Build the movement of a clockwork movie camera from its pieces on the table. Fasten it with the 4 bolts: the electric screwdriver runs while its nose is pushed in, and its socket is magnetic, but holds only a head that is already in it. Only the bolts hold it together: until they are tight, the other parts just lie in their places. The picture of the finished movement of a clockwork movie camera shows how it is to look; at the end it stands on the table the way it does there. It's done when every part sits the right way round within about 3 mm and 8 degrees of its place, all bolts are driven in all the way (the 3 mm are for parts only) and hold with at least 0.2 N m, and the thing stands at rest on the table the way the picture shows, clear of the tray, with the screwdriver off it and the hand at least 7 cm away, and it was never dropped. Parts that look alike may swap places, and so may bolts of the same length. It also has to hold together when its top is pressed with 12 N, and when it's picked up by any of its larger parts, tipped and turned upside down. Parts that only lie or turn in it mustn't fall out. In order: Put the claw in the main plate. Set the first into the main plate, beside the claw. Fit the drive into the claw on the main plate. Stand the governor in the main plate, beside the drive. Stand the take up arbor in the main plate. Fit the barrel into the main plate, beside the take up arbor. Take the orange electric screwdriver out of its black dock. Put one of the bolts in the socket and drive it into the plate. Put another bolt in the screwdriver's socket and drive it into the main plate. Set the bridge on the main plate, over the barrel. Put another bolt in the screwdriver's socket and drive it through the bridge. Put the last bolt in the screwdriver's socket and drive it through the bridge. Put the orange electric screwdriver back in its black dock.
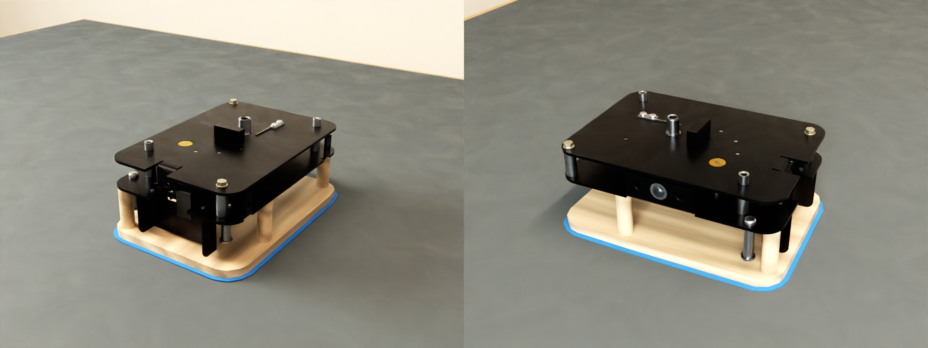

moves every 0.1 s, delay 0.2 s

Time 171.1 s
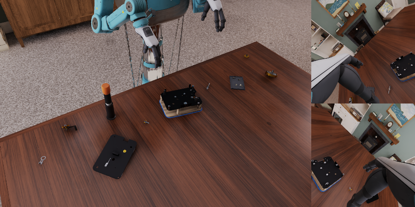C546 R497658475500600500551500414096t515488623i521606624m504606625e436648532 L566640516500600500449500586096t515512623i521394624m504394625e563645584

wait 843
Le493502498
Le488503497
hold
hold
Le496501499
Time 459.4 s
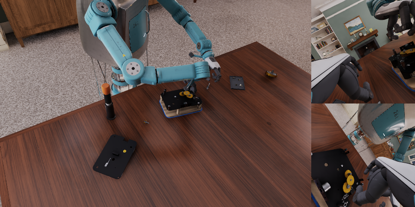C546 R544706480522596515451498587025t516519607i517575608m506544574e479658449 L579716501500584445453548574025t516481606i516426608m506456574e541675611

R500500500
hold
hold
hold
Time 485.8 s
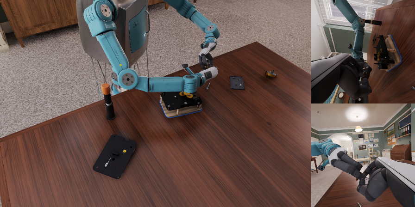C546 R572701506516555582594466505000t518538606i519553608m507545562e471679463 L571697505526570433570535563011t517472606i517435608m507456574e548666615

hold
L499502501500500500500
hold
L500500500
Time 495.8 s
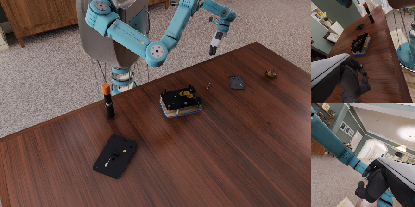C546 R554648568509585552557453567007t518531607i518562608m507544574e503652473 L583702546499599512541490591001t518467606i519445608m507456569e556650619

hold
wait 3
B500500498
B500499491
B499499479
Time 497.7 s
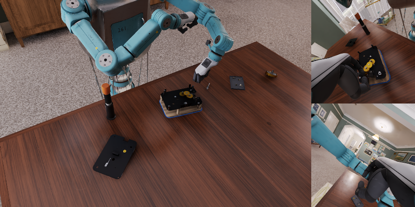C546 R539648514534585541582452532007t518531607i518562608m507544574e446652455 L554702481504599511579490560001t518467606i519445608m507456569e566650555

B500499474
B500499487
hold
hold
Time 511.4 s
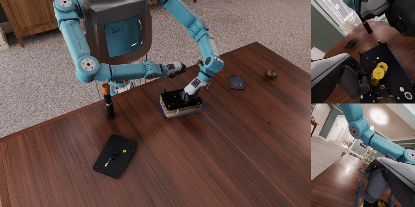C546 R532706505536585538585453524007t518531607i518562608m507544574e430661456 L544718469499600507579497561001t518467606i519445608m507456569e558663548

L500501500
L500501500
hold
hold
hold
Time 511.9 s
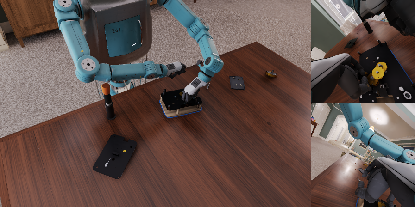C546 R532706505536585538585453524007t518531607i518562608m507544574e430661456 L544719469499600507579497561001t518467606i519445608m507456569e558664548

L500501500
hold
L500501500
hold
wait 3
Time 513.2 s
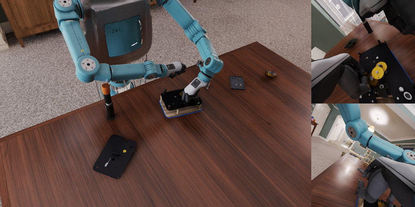C546 R532706505536585538585453524007t518531607i518562608m507544574e430661456 L544719469499600507579497561001t518466606i519445608m507456569e555667548

hold
hold
hold
hold
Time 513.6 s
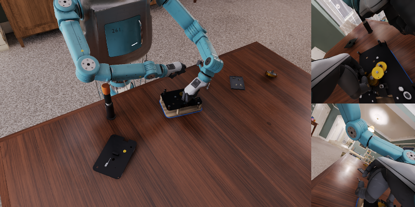C546 R532706505536585537585453524007t518531607i518562608m507544574e430661456 L544719469499600507579497561000t518466606i519445608m507456569e555667548

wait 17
L500500500498499500500
L500500501496498501500
L500500501495497502500i501504498
L500500501494497501500
L500500501495497501500
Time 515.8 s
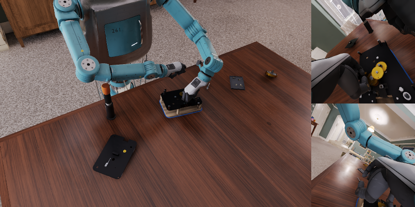C546 R532706505536585538585453524007t518531607i518562608m507544574e430661456 L544719470498600503578500563000t518466606i519445608m507456569e556668551

L500500501497498501500
L500500500498499501500
L500500500
hold
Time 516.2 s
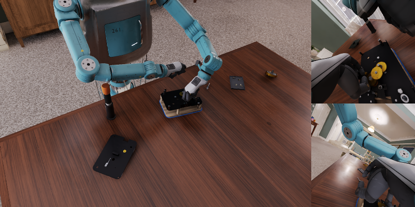C546 R532706505536585538585453524007t518531607i518562608m507544574e430661456 L545719470496600497576505565000t518466606i519445609m507456569e556670554

hold
Le497503500
hold
hold
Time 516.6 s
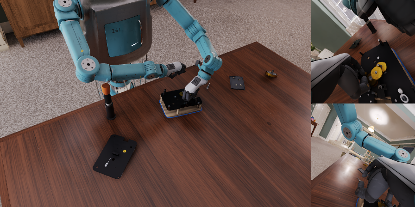C546 R532706505536585537585453524007t518531607i518562608m507544574e430661456 L545719470496600496575506565000t518466606i519445609m507456569e556671555

Lt500499500i500502499
Lt500499500i500501500
Lt500501500i500499500
Lt500502500i500498500
Lt500503501i500497500
Lt500503501i500497500
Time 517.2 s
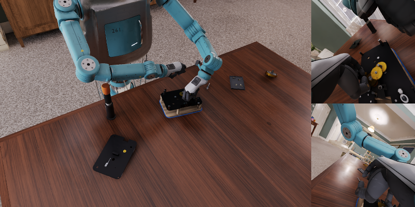C546 R532706505536585538585453524007t518531607i518562608m507544574e430661456 L544719470496600496575506565001t518466606i519444609m507456569e555671554

Lt500502500
hold
Lt500501499
Lt500499500i499498500m500500502
Lt500497500i499498499m500500504
Lm500500504
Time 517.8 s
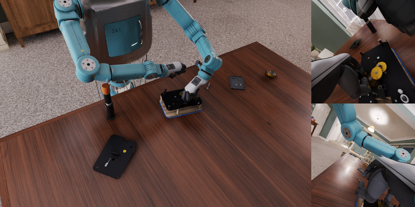C546 R532706505536585538585453524007t518531607i518562608m507544574e430661456 L544719470496600496575506565006t518470606i519441609m507456569e555671554

Lm500500503
hold
Lm499500501
hold
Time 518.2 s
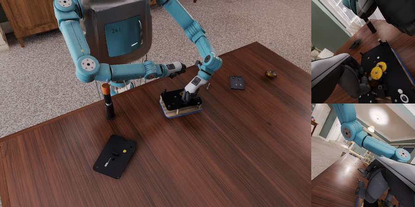C546 R532706505536585538585453524007t518531607i518562608m507544574e430661456 L544719470496600496575506565004t518467606i518439608m507456573e555671554

hold
Lm500500501
hold
hold
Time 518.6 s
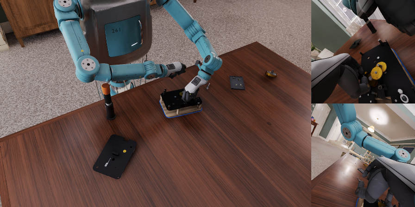C546 R532706505536585538585453524007t518531607i518562608m507544574e430661456 L544719470496600496575506565003t518466606i518439608m506457574e555671555

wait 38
L500500500501501499500
L500500500502503497500t500501500i500499500
L500500500503505496500t500504500i500497500
L500500500503505496500
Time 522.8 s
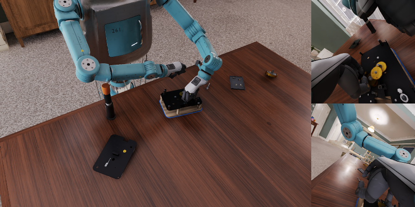C546 R532706505536585537585453524007t518531607i518562608m507544574e430661456 L545719470498600498577503564004t518466606i518439608m506457574e555670554

L499501500502504498500
hold
hold
hold
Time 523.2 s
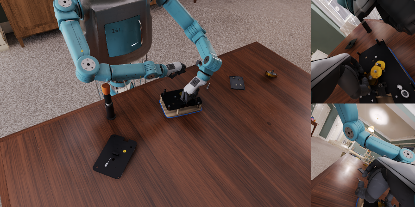C546 R532706505536585537585453524007t518531607i518562608m507544574e430661456 L544719470501600501580499559008t517470606i518436608m506456574e555669551

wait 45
Lt500496500i500504500
Lt500495500i500505500
Li500505500
Li501505500
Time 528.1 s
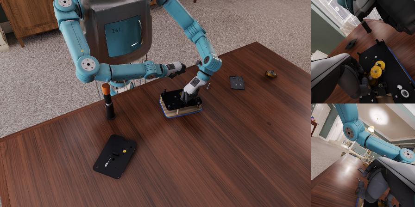C546 R532706505536585538585453524007t518531607i518562608m507544574e430661456 L545719470501600500580499559006t518469606i518438608m506456574e555669551

Lt500503500i501505500
Lt500503500i500501499
Lt500500499i500501498m500500498
L501500500t500499499m500500497
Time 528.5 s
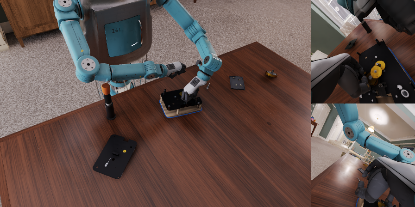C546 R532706505536585538585453524007t518531607i518562608m507544574e430661456 L544719470501600500580499560002t518467606i519443609m506456574e555669551

Lt500498499i500502499
Lm500500497
Lt500499500m500500497
hold
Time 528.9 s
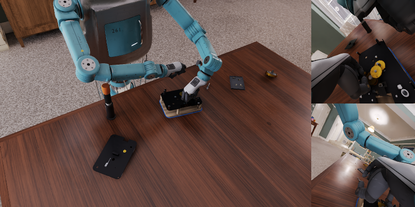C546 R532706505536585538585453524007t518531607i518562608m507544574e430661456 L545719470501600501580499559002t518467606i518443607m506456571e555669551

hold
Lm500500499
hold
hold
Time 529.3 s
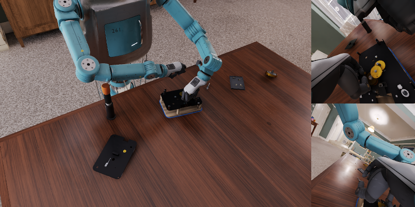C546 R532706505536585538585453524007t518531607i518562608m507544574e430661456 L545719470501600500580499559002t518466606i518443608m506456569e555669551

L500499500
L500498500
L500497500
L500496500
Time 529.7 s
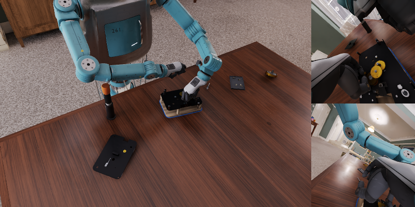C546 R532706505536585538585453524007t518531607i518562608m507544574e430661456 L545719470501600501580499560002t518466606i518443608m506456568e555669551

L500496500
L500495499
L500491499
L499488498
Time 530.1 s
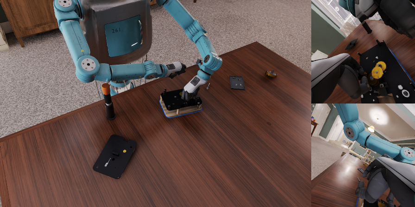C546 R532706505536585538585453524007t518531607i518562608m507544574e430661456 L545717470501600500580499559002t518466606i518443608m506456568e556668551

L499488498
L499490498
L500494499
hold
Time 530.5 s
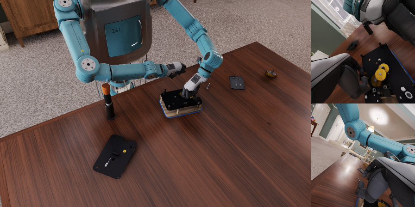C546 R532706505536585538585453524007t518531607i518562608m507544574e430661456 L544713469501600500580499559002t518466606i518443608m506456568e557667550

hold
hold
Le493507498
hold
hold
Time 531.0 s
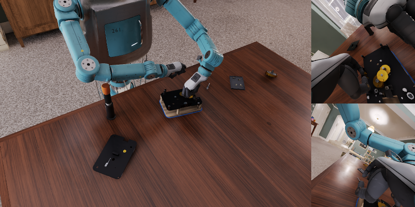C546 R532706505536585538585453524007t518531607i518562608m507544574e430660456 L545712469501600500580499560002t518466606i518443608m506456568e556668550

hold
hold
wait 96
R499500499501500500500 L500498500
R494497496502503501500 L500492500
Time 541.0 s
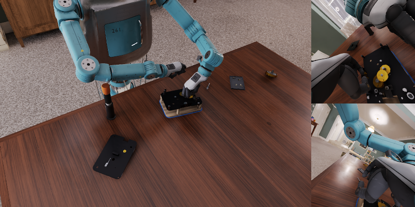C546 R532706505536585538585453524007t518531607i518562608m507544574e430661456 L544712469501600500580499559002t518466606i518443608m506456568e555669550

R488494491503506504500 L499487499501498502500
R480491487505509506500 L496488498503494507500
R475490484507512508500 L493491496504491511500
R475489481508513509500 L492493496505489513500
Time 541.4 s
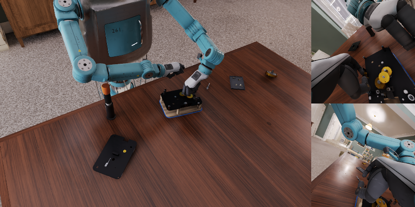C546 R527704501535585539589457515007t518531607i518562608m507544574e423661454 L544708469497600502578501563002t518466606i518443608m506456568e555668549

R477490479508514509500 L493494496505488513500
R480493478508514509500 L493494496505489513500
R484495477508513509500 L492494496506489513500
R487496476508513509500 L492494497506489513500
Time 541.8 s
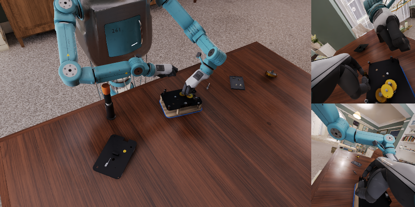C546 R517700492532585542595469491007t518531607i518562608m507544574e410665453 L540704467477597508565510575002t518466606i518443608m506456568e554668548

R490498475508514509500 L492494497506489513500
R492500475508514509500 L493494497507489513500
R494500474508513509500e495493496 L493493496507490513500
R494501473507513509500 L493494497508490513500
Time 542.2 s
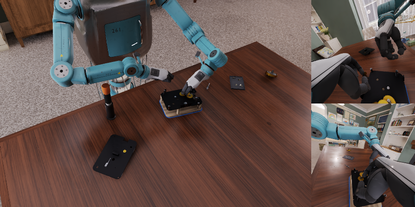C546 R512698482530584546594484468007t518531607i518562608m507544574e404664452 L535701466456589511549513586002t518466606i518443608m506456568e552670547

R494500473507514509500 L493494497508490513500
R495501474508514509500 L493494497509491513500
R496501474508513509500 L493494497509492513500
R497502473507513509500 L493494497510492513500
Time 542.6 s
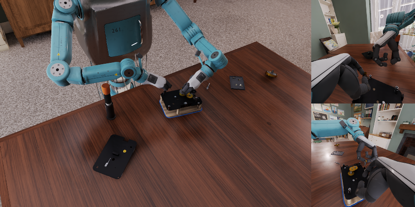C546 R510699470528582550586501449007t518531607i518562608m507544574e403662451 L532698464438577514534510594002t518466606i518443608m506456568e551671547

R499504472507514509500 L493494498510492512500
R503506471507514509500 L494494498511492512500
R507507470508513509500 L494494498511492512500
R511509469507513509500 L493494498512493512500
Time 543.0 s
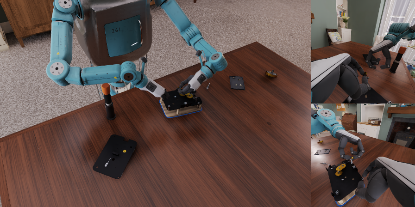C546 R510700458528580553572519434007t518531607i518562608m507544574e405660450 L528695463423562517521500598002t518466606i519443607m506456568e549672546

R512512469507513509500 L493495498512493511500
R513513469507513509500 L493495498512494511500
R513512471506512508500 L492495498513494511500
R511509478503509505500 L492496498514494510500
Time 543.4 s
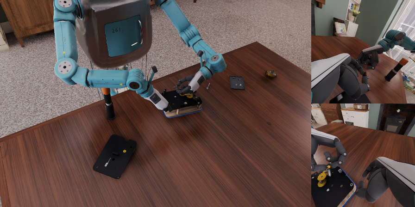C546 R515705445528577557555536425007t518531607i518562608m507544574e416658450 L525692462412544518512485598002t518466606i519443607m506456568e548673545

R507506486502505503500 L492497499515494509500
R503503493 L491497499515495508500t500498499i500502499
Re501496498 L491498499515495508500
R500500499499501500500 L491498500516496506500
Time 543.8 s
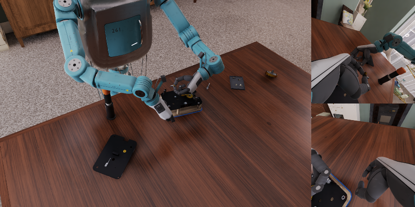C546 R518708438528576558546543422007t518531607i518562608m507544574e423657452 L521690462405527518507465593002t518466606i519443607m506456568e546673545

L491499501517496505500
L491500501517496504500
L491502501517496502500
L490503502517496500500
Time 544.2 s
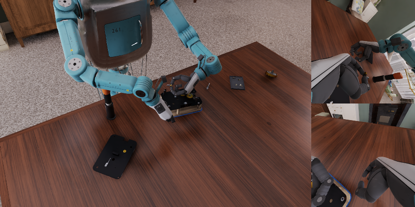C546 R518708438529577557545542421007t518531607i518562608m507544574e423656451 L517689462402515516505443582001t518466606i518443608m506456568e546674544

L490505503518496498500
L491507504517496496500
L493507504516496494500
L493508505516497493500
